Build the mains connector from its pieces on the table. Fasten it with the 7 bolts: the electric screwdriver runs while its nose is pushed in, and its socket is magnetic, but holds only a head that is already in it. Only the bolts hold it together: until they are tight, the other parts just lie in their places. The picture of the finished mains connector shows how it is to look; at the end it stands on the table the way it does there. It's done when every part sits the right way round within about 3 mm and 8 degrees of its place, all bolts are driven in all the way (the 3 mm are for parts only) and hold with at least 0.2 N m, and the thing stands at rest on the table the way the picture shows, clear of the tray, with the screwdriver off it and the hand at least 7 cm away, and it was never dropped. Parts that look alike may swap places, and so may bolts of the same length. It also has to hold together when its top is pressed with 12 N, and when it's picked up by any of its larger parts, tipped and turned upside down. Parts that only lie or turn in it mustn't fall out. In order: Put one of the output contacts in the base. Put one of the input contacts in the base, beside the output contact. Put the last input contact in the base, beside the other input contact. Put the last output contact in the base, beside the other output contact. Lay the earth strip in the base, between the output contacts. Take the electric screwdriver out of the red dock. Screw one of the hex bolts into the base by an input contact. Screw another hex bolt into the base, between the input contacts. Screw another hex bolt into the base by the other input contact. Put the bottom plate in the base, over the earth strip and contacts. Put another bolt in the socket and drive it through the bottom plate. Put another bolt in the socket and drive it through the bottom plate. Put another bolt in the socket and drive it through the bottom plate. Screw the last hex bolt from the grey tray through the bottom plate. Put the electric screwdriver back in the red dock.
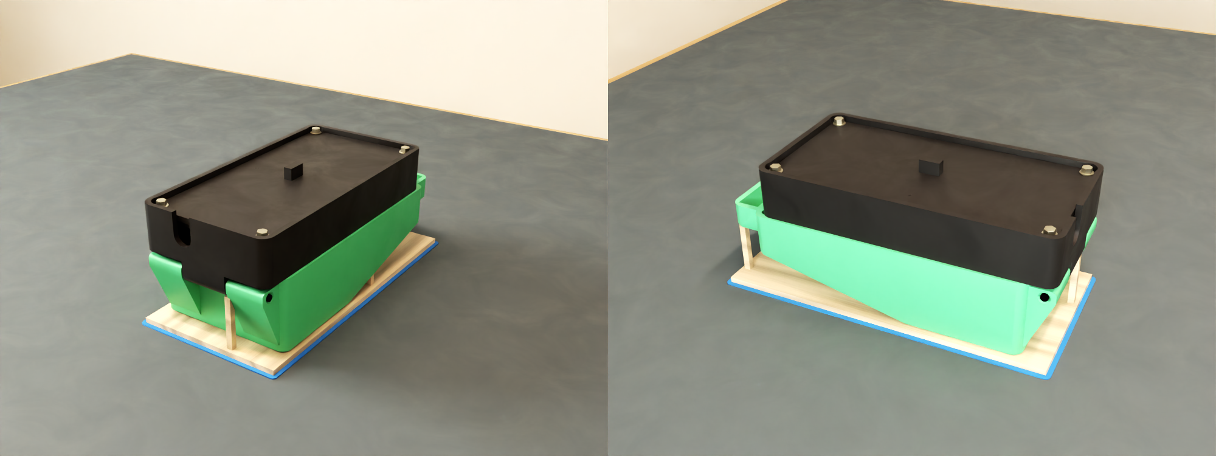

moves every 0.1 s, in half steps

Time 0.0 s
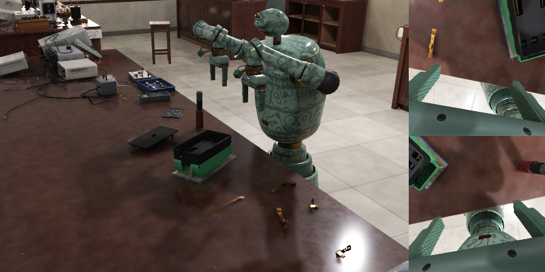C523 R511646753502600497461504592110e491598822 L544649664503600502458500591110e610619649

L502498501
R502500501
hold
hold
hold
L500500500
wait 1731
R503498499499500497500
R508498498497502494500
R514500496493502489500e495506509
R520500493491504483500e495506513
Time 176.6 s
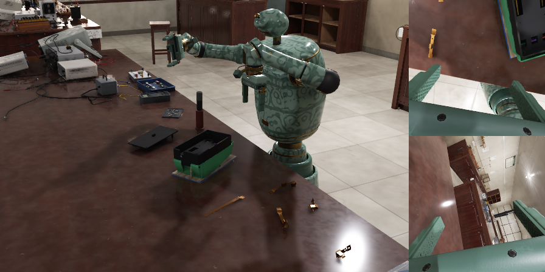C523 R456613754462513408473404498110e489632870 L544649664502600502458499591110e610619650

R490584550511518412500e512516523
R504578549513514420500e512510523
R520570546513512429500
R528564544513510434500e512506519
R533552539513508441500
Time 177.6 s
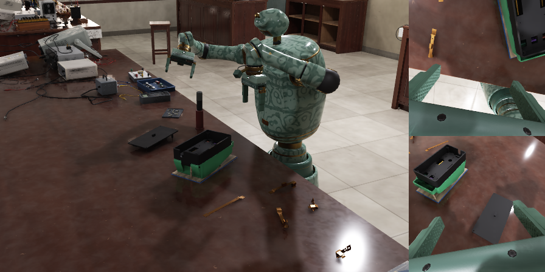C523 R467640775491562422402480495110e496636881 L545649664502600502458500591110e610619650

R521512516506500481500e502504504
R515508511506500485500
R510504506
R505500503501500498500
hold
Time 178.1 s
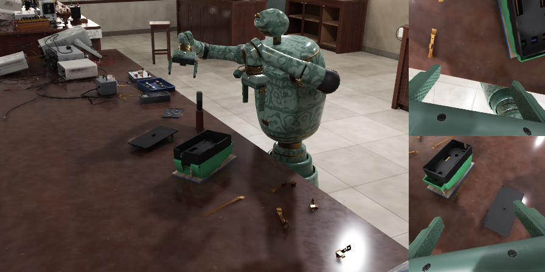C523 R469642777497565424401489495110e496637881 L545649664502600502458500591110e610619650

hold
hold
hold
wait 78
L503502499
L508512493
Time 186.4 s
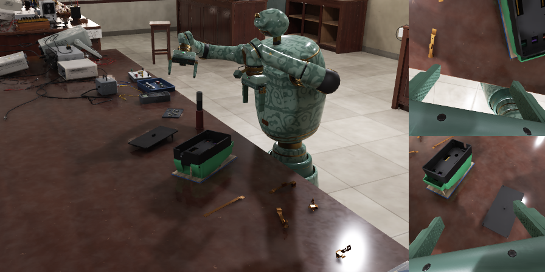C523 R469642777497565424401489495110e496637881 L545650664503600502458500591110e610619650

L517524482501500498500
L527542469503500495500
L535558455503500495500
L538568450503500495500
L540570449501500494464
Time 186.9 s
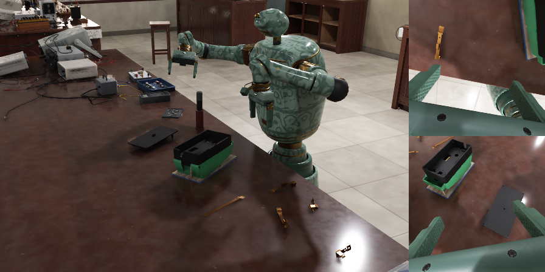C523 R469642777497565424401489495110e496637881 L552662655506600504458499591110e619626649

L535562455501500494500
L528550463500500496460
L523538472502500497460
L521534475502500497460
L522536473501500498486
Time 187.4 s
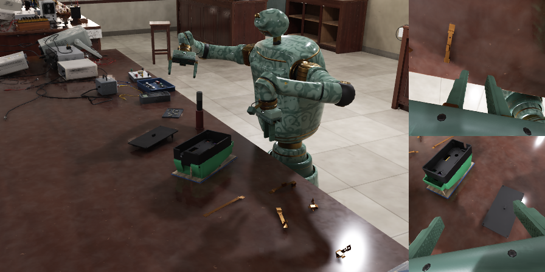C523 R469642777497565424401489495110e496637881 L560677645511599506458499591024e626631650

R502500501 L526546467500500496500
L531556458501502494500
L537566452503502495500
L539570451503500495500
L538570453500500496500
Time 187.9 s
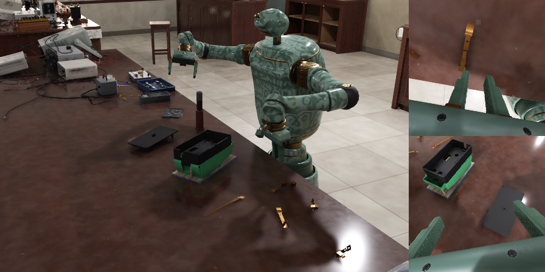C523 R469642777497565424401489495110e496637882 L569694633516598509459499591024e630634651

L531564462500500496500
L521554475
L511540488
L504522498
L500508500
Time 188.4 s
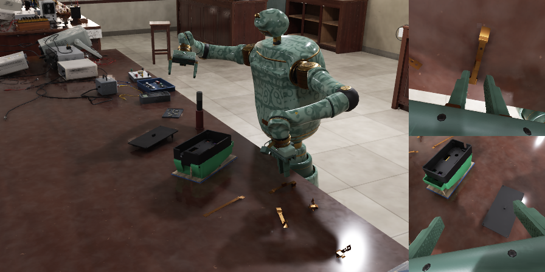C523 R469642777497565424401489495110e496637881 L573705628518598509459499591024e630636651

hold
hold
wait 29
L500504500
L500510500
L500518500
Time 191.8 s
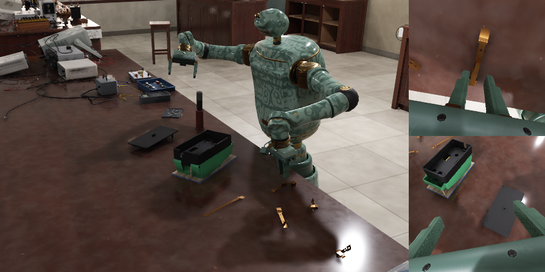C523 R469642777497565424401489495110e496637881 L573706628518598509458499591024e630636651

L502526501
L502528501498502499500
L500528500
L501524498
L503522499
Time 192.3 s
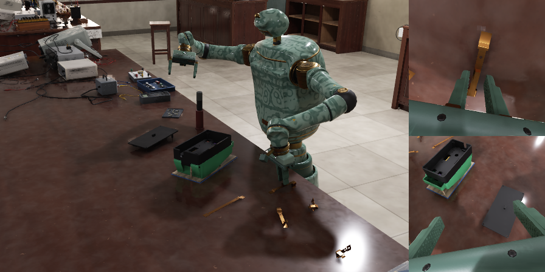C523 R469642777497565424401489495110e496637881 L573714628519598508459500591024e628638650

L502516501
L500510500
L500506500
hold
hold
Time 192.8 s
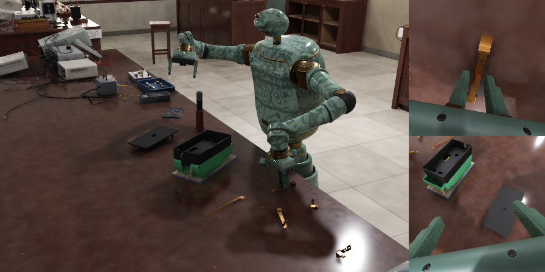C523 R469642777497565424401489495110e496637881 L573717628518598508459500591024e627639650

L500498500500500500476
hold
hold
hold
hold
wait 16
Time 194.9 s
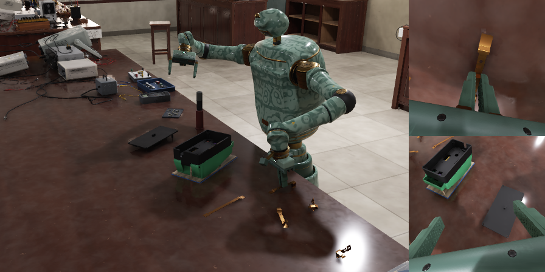C523 R469642777497565424401489495110e496637881 L573717628518598508459500591007e627639650

hold
hold
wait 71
L502492501
L502482501
L499466502
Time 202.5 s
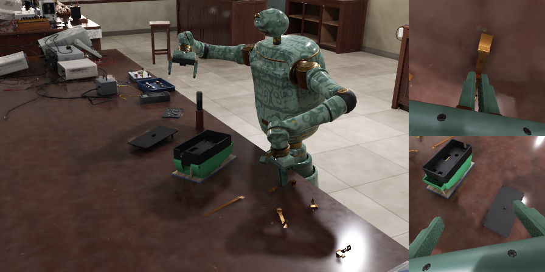C523 R469642777497565424401489495110e496637881 L573714628518598508459500591007e628638650

L495450504502504501500
L486442513503516502500
L473442524504532505500
L461450535504546505500e484486496
L453456542506556506500
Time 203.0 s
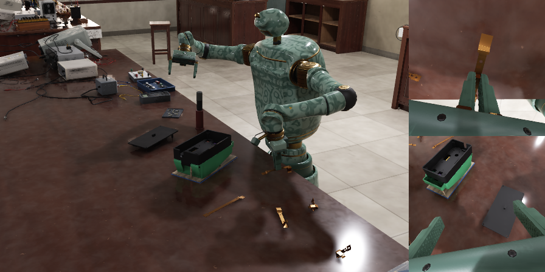C523 R469642777497565424401489495110e496637882 L567701633517598507480497598007e628635650

L446460545508562507500
L444466549508564507500
L445468547508564507500
L445470547505564507500
L444474549505564507500
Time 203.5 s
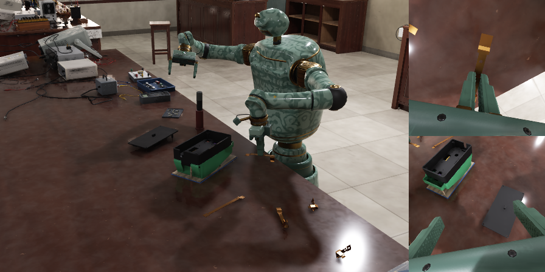C523 R469642777497565424401489495110e496637882 L551691646513599503545492589007e618634649

L444476549505562507500
L448480546506562506500
L448480546503562506500
L446482545503562506500
L445480547503564506500
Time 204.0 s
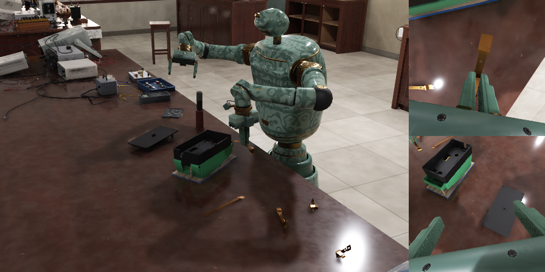C523 R469642777497565424401489495110e496637882 L536686658509600500588492548007e605635649

L444482549503564506500e446496506
L445484547501564505500
L446488545501562505500
L445490547500564507500
L445494547500564507500
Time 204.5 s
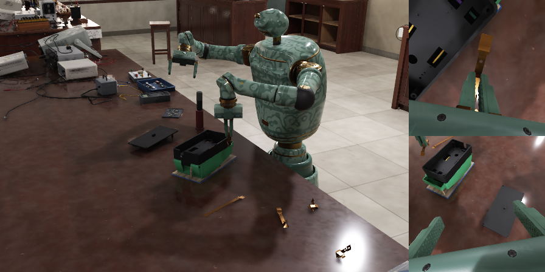C523 R469642777497565424401489495110e496637881 L522683670504600498600496494007e589635651

L444498546500562504500
L448506542500558504500
L459514536499550506500
L471524527500538504500
L484536516499520502500
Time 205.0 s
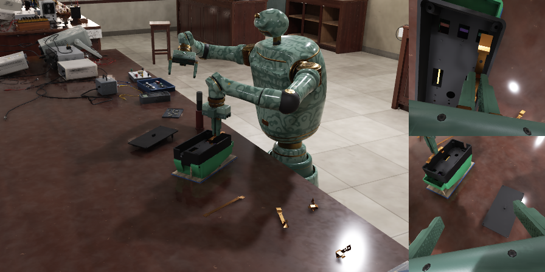C523 R469642777497565424401489495110e496637881 L509686680499600498584500446007e577640657

L493538508499508502500
L501530503
L503518499
hold
hold
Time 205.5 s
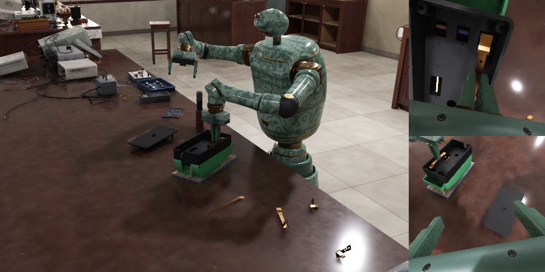C523 R469642777497565424401489495110e496637881 L508692681498600497583500444007e576645657

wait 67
L502500501
L502506501503500499500
L502512501505500496500
L500518500506500494500
L500520500506500494500
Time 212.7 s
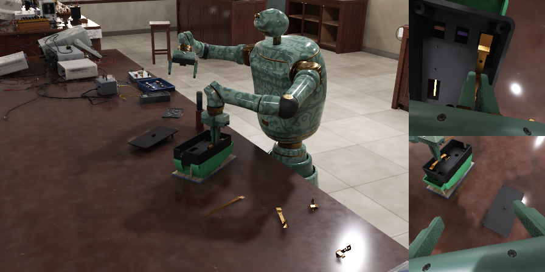C523 R469642777497565424401489495110e496637881 L508695681501600500583499444007e576646658

L502520501506500494500
L502516501505500496500
L502512501
L500508500
L500506500
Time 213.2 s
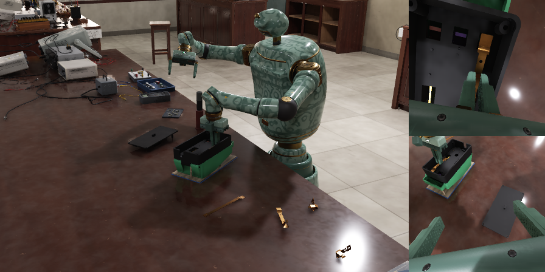C523 R469642777497565424401489495110e496637881 L508699681504600503583498444007e575649659

hold
L502500501
L503500502
hold
L502500504
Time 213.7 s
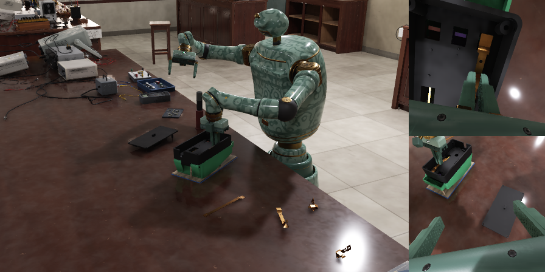C523 R469642777497565424401489495110e496637881 L508700681504600503583498444007e575649659

hold
L502500504
hold
L504502505499502502500
L502502504496504502500
L503502502495504504500
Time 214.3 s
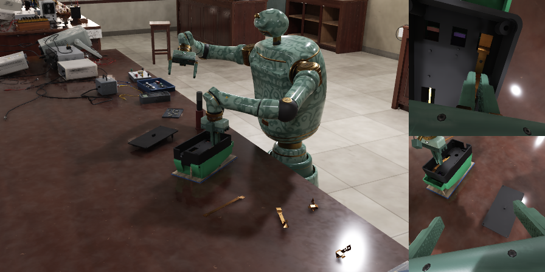C523 R469642777497565424401489495110e496637881 L508700681502600500582498443007e576649658

L502502501496498502500
L502502501496494502500
L502504501496496502500
L502502501496500502500
L502500501497502501500
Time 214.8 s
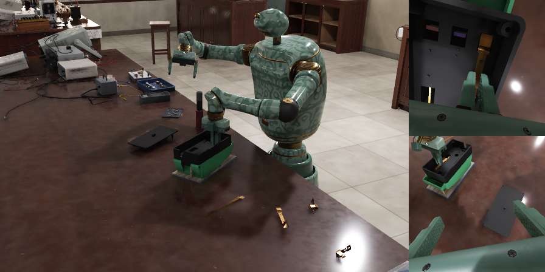C523 R469642777497565424401489495110e496637881 L508701681499600497583499445007e577650658

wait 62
L502500501
hold
hold
hold
hold
hold
hold
hold
hold
hold
hold
hold
hold
hold
hold
hold
hold
hold
hold
hold
hold
hold
hold
hold
hold
hold
hold
hold
hold
hold
hold
hold
hold
hold
hold
hold
hold
L502500501500500500514
L502500501500500500506
hold
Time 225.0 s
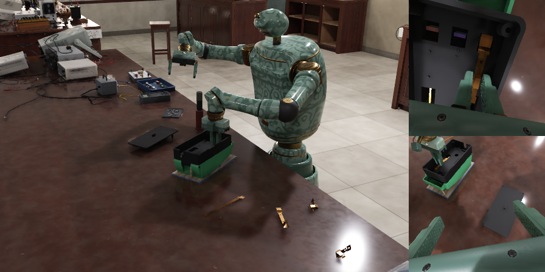C523 R469642777497565424401489495110e496637881 L508701681500600497583498444013e576650658

hold
hold
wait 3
L502494501
L502480501
L502464501
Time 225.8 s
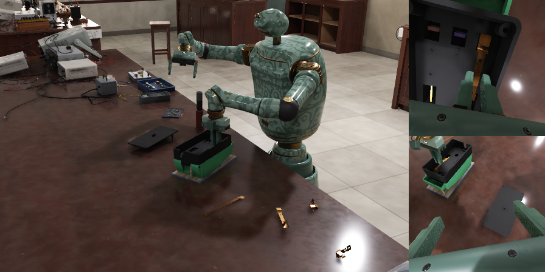C523 R469642777497565424401489495110e496637881 L509699681499600496583499444013e576649658

L503452499
L505442496500498500500
L518450485499496502500
L535468471500494504500
L552488454501492505500
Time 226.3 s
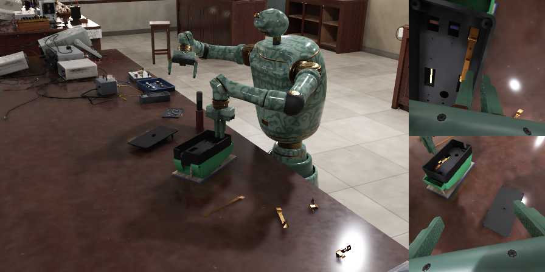C523 R469642777497565424401489495110e496637881 L512687678498600496584500446013e581641655

L563504442503488506500
L569514436502488508500
L573514433500488507500
L573514433500488507500
L573514433502488508500
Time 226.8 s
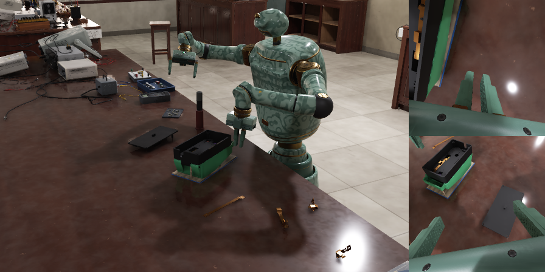C523 R469642777497565424401489495110e496637881 L533690659490599497590508457013e606642649

L574514434503488506500
L573514436503488506503
L572514435502488508500
L572514435502488508495
L571512437502488508500
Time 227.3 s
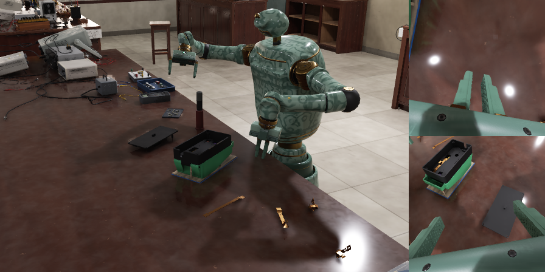C523 R469642777497565424401489495110e496637881 L552694641483598498593516468011e631637651

L572514435503488506500
L572514435503488506500
L572514435502486508500
L573514436502486508500
L572512435503488506500
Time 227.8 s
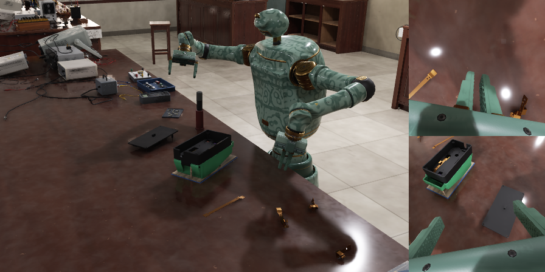C523 R469642777497565424401489495110e496637881 L572698624476597499595523480011e646628657

L572514435503488506500
L571514437504488509500
L570514438504488509500
L570514438503490506500
L554520450501492505500
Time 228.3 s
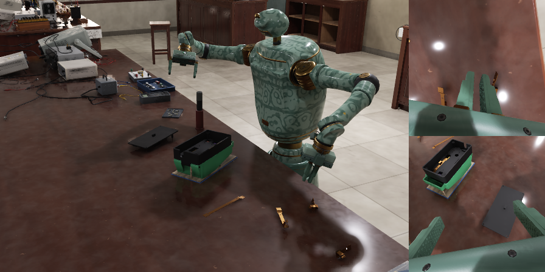C523 R469642777497565424401489495110e496637881 L590703607469595500595531490011e651626659

L540528463502494504500
L524528479502496501500
L511522493
L503514499
hold
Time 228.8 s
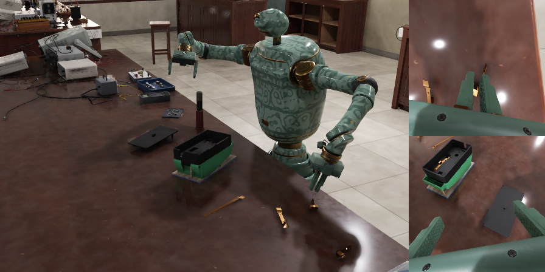C523 R469642777497565424401489495110e496637881 L594709603468595500594532493011e649628658

hold
hold
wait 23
L502500501
L502506501
L502512501
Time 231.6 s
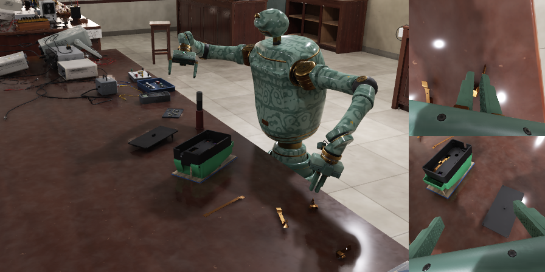C523 R469642777497565424401489495110e496637881 L594710603468595500595532493011e649628658

L502522501
L502528501
L503528499499502502500
L503526499
L500524500
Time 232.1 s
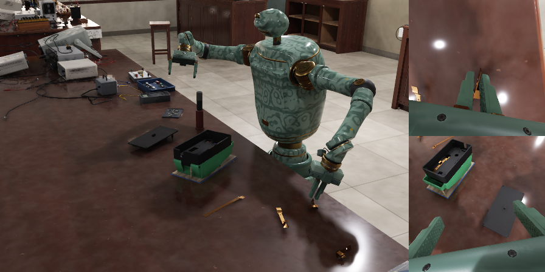C523 R469642777497565424401489495110e496637881 L595716603467595500594533492011e647630657

L499520502
L500512500
L502506501
hold
L500500500
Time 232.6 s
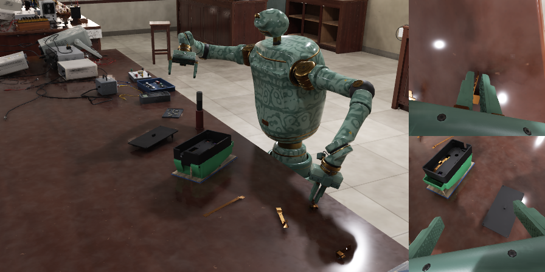C523 R469642777497565424401489495110e496637881 L595719603467595500594532492011e646631656

L500500500500500500489
hold
hold
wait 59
R504500498500502496500 L502490501
R507500492502504492500 L502478501
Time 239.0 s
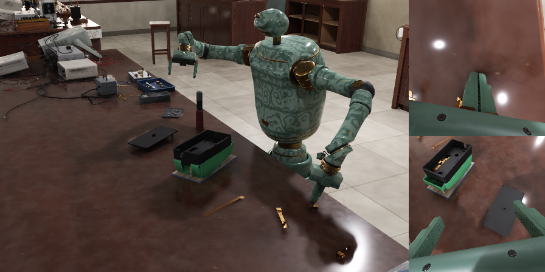C523 R469642776497565424401491495110e496637881 L595719603467595500594532492001e646631657

R510500487503508486500 L497460505502498501500
R514500483506512478500 L491448511504496500500
R516500479508514474500 L477448528510488499500
R518502476508516474500 L462454547516482500500e516490509
R518502476507516476500 L449464565522476501500
